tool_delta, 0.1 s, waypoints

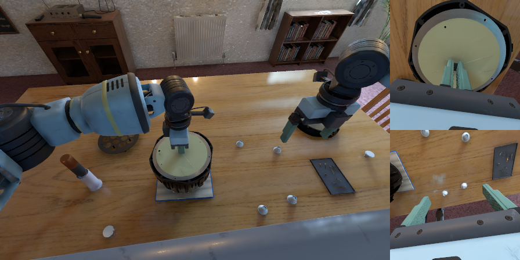R 307 358 292, 1 100 -1, 99 -1 12, 110. L -44 445 309, 0 100 -1, 6 -1 -100, 8. Base. Camera 621, 0 75 66, 100 0 0

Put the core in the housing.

R499500500501500500500 L500500504500500500492 B500500500
